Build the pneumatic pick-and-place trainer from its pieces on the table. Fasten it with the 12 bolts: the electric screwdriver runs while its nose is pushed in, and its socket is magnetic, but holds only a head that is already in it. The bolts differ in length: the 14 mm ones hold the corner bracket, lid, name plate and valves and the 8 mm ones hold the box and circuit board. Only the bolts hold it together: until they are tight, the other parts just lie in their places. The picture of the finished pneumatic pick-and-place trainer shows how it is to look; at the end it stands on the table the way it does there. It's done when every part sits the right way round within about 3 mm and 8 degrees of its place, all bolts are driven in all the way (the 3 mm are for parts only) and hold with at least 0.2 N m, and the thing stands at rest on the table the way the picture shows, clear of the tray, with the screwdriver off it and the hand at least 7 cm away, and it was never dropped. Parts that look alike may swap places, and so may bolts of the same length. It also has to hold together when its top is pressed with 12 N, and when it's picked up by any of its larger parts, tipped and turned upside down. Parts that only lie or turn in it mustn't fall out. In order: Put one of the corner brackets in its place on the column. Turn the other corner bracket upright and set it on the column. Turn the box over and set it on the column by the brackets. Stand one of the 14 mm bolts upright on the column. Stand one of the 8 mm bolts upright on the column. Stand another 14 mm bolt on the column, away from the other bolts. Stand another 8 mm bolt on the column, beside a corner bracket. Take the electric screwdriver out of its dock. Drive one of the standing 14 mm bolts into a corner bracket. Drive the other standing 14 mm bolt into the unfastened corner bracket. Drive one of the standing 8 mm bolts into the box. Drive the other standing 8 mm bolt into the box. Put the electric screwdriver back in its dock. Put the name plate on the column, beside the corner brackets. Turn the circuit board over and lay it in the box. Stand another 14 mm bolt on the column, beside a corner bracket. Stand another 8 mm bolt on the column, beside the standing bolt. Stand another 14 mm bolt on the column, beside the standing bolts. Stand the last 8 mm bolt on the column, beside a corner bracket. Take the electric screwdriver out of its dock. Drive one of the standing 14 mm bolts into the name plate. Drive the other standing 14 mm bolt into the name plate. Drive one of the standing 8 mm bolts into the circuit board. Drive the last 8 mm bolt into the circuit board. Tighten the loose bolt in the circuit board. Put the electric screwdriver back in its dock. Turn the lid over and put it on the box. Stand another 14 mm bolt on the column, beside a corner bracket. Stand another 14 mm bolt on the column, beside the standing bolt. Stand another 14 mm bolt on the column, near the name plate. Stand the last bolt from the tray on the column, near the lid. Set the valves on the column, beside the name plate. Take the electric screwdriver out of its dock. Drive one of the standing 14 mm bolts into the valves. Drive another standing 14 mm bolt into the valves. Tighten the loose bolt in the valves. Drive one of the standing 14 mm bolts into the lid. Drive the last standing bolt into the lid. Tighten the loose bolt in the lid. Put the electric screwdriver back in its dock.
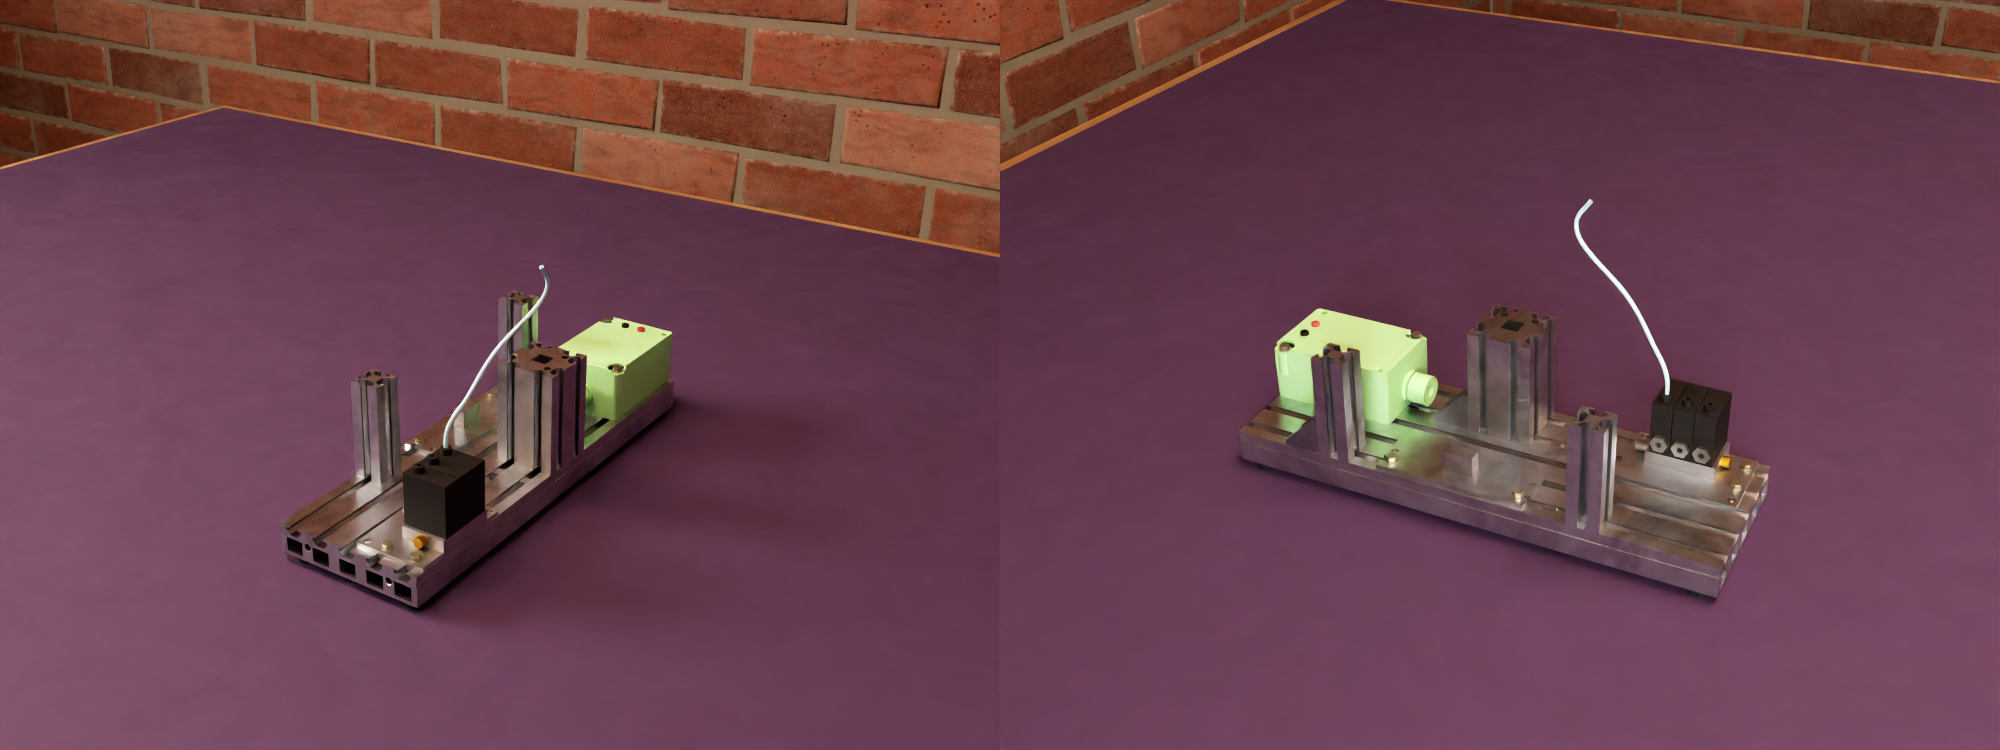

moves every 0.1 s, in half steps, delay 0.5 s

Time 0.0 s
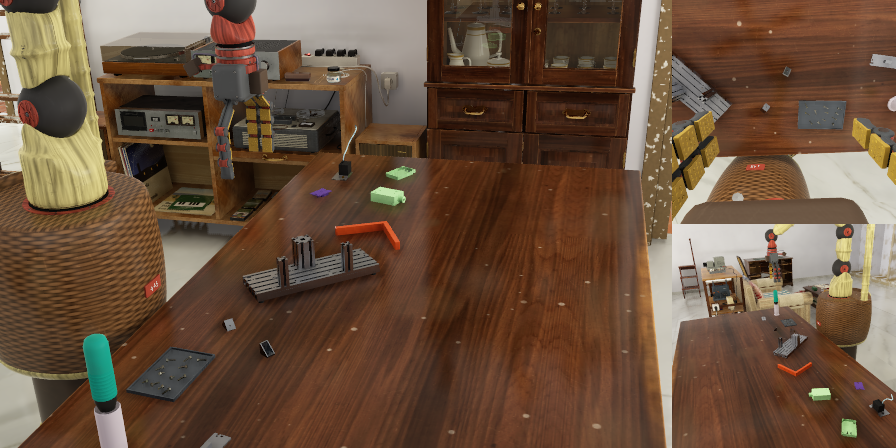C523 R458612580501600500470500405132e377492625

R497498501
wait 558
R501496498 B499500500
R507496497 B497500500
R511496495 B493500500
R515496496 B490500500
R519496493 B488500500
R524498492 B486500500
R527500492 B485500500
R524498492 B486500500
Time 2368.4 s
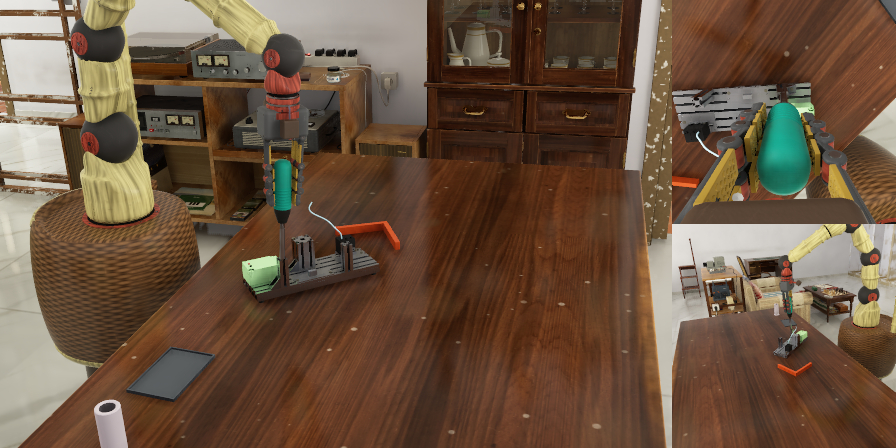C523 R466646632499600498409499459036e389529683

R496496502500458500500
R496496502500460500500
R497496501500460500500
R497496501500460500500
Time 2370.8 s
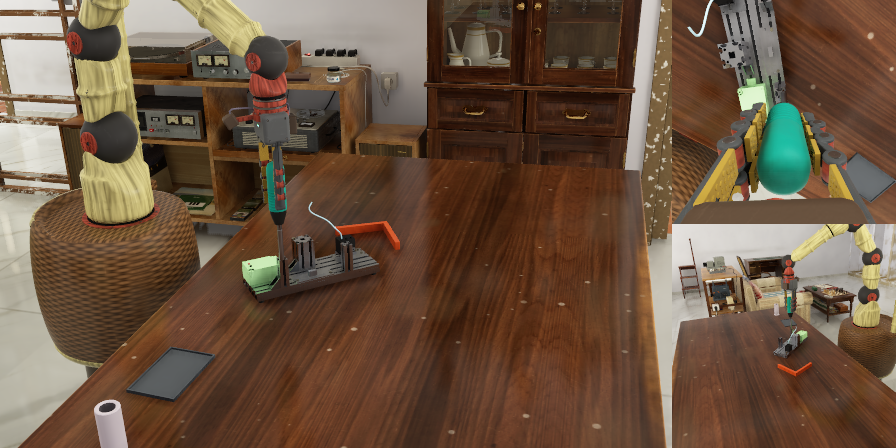C523 R464647633501600500531500405036e387529683

hold
R498492499
R498482499
R498470499
R499462502
R498464503
R492474504500504500500
R485486504500510500500
R479492506500530500500
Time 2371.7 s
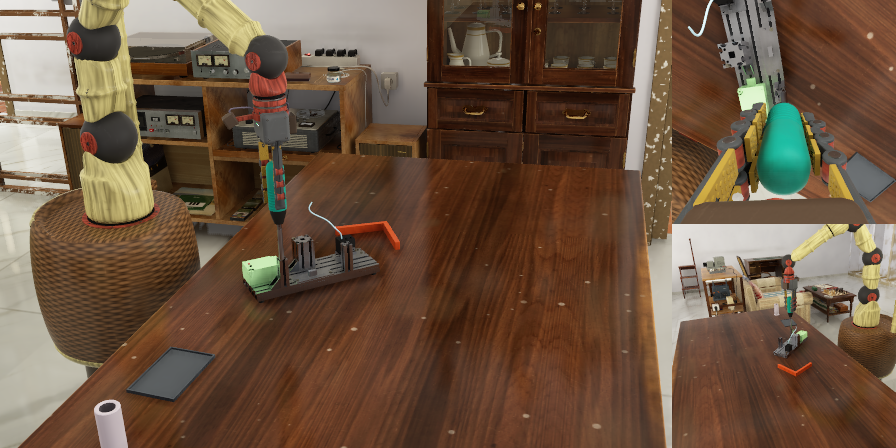C523 R464644632501600500531500405036e386528684

R477496506500552500500
R475496505500564500500
R475500505502568501500
R475500505502568501500
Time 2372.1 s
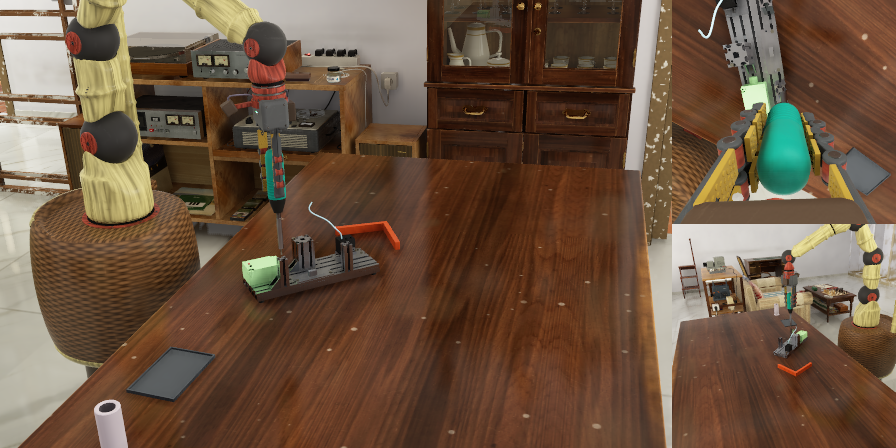C523 R463640633501600500528500404036e383527685

R476502503500568500500
R476502503499568502500
R475504505500568500500
R475504505500568500500
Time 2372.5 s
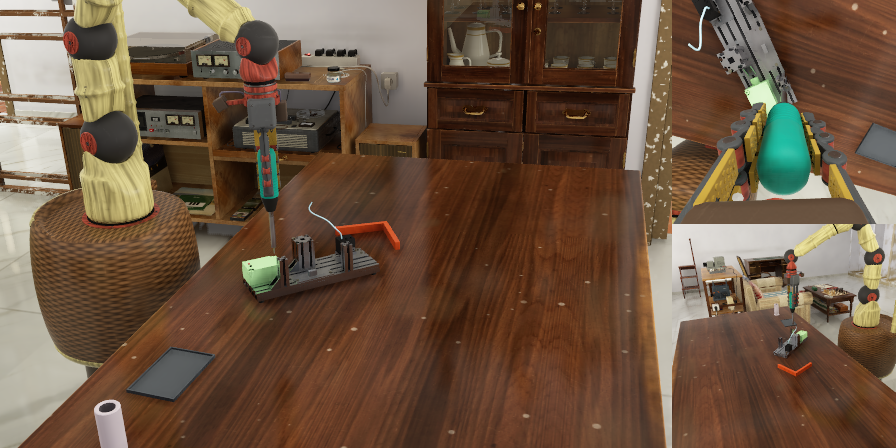C523 R459640634501600500487500401036e380526687

R475506505500568500500
R475508505500564500500
R478510505500558500500
R479512503500536500500
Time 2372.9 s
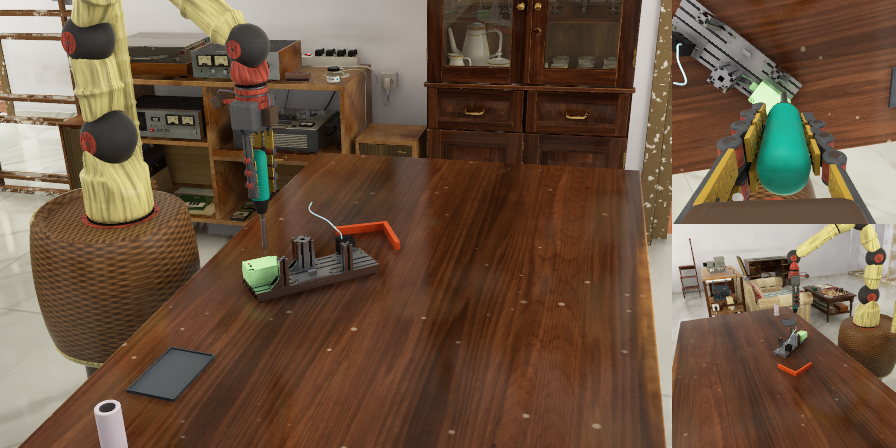C523 R455642634500600500442500419036e378526688

R482514505500514500500
R489516502
R493516503
R497510501
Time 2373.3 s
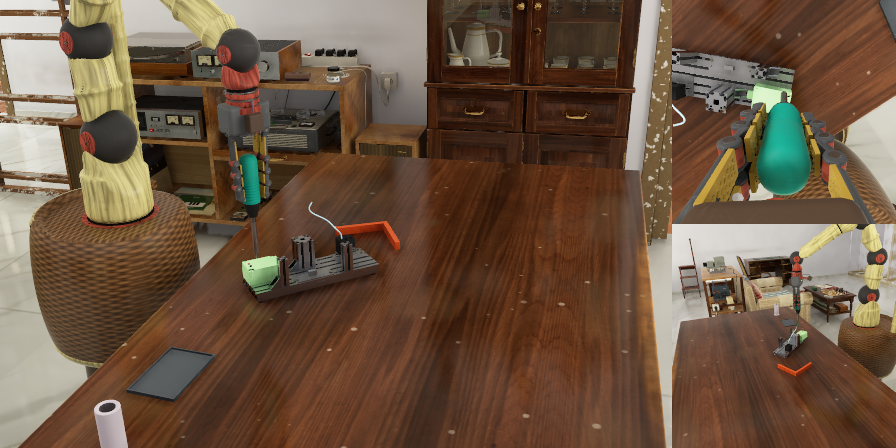C523 R450644634500600500412500453036e375526690

hold
hold
hold
hold
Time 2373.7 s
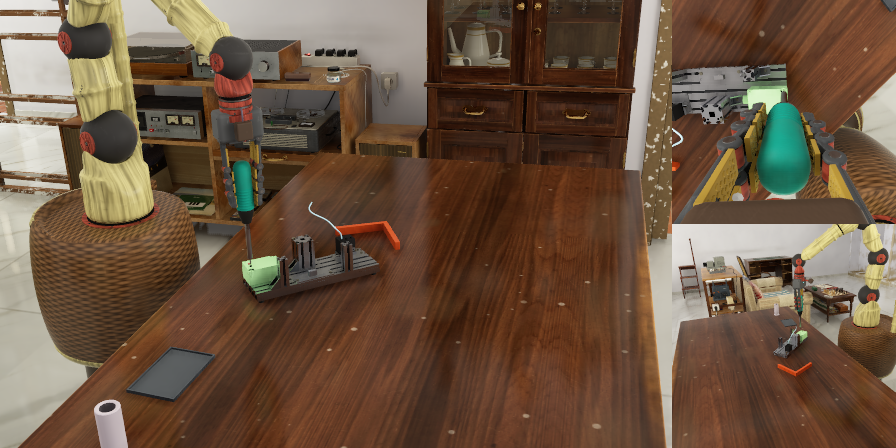C523 R448649635500600500409500459036e375526690

hold
hold
hold
hold
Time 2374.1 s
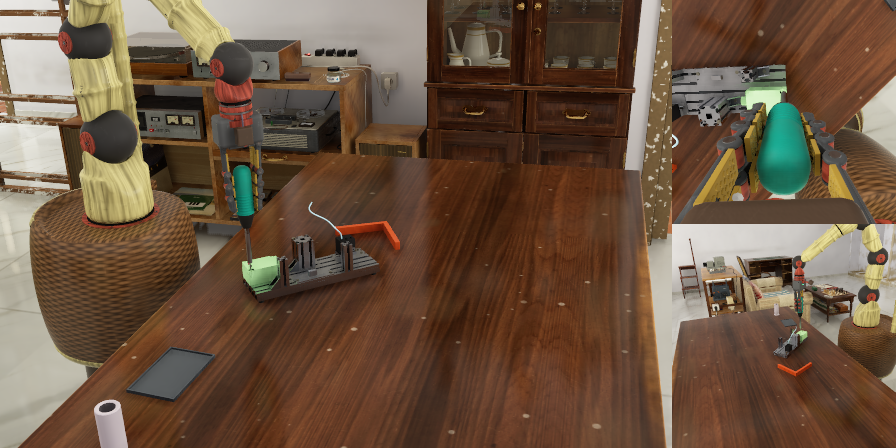C523 R448649635500600500409500458036e376526689

hold
hold
hold
hold
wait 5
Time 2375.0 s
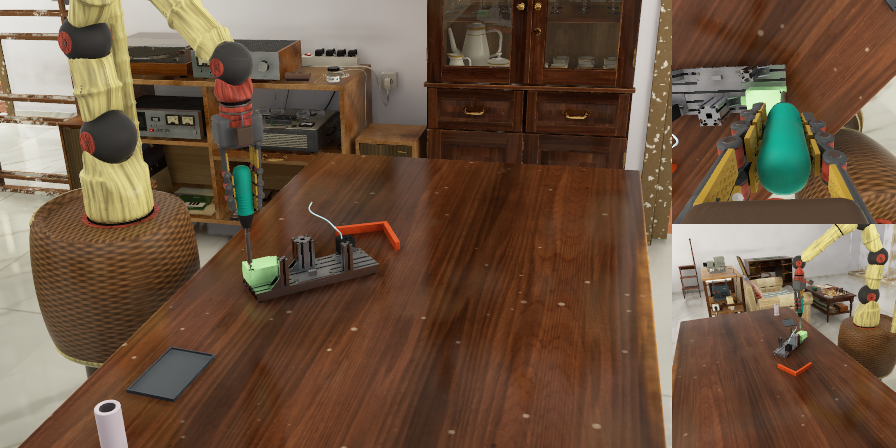C523 R448649635500600500409500458036e376526689

hold
hold
hold
hold
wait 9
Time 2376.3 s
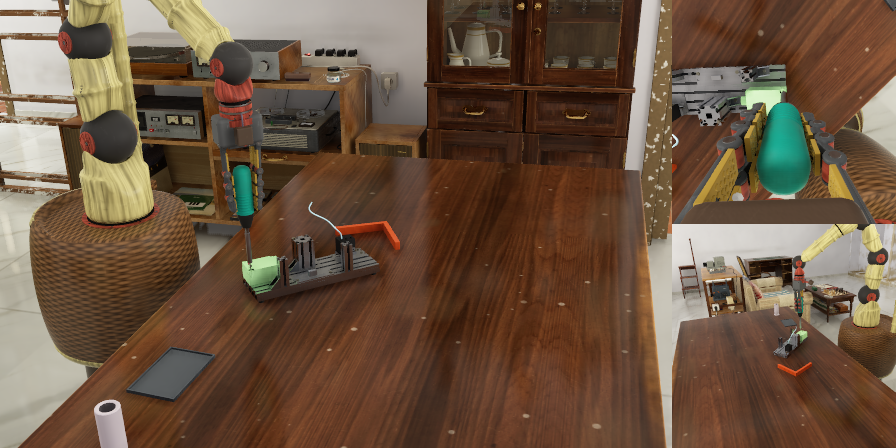C523 R448649635500600500409500458036e376526689

hold
hold
hold
hold
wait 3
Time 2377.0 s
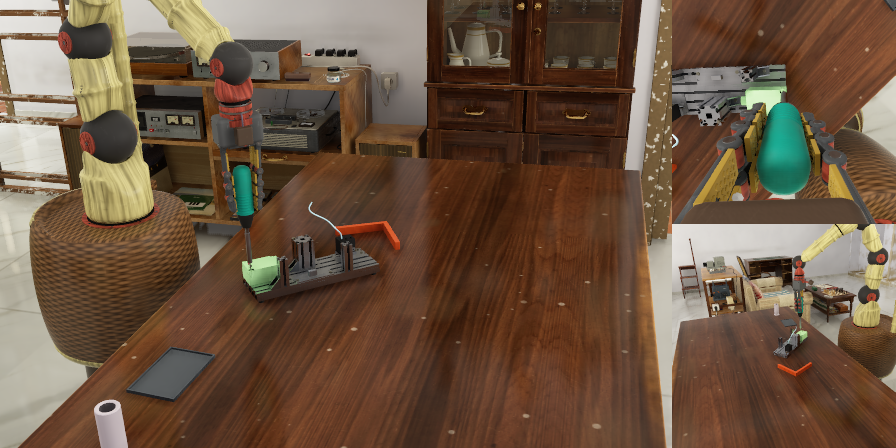C523 R448649635500600500409500458036e376526689

hold
hold
hold
hold
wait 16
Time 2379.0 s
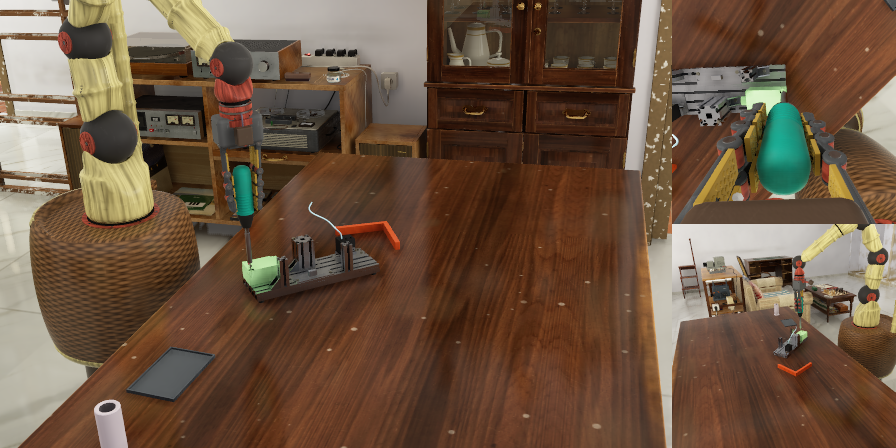C523 R448649635500600500409500458036e376526689

hold
hold
hold
hold
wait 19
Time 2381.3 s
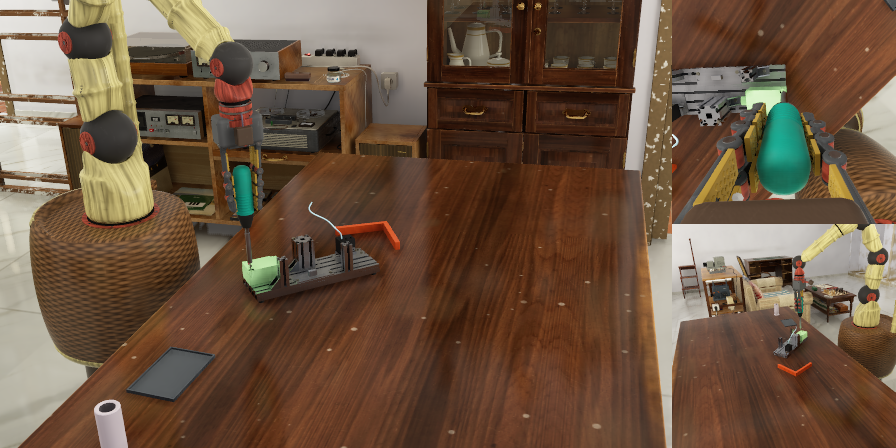C523 R448649635500600500409500458036e376526689

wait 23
R499498502
R499500502
R499500502
R500500500
hold
R498498499
R498500499
R497506501
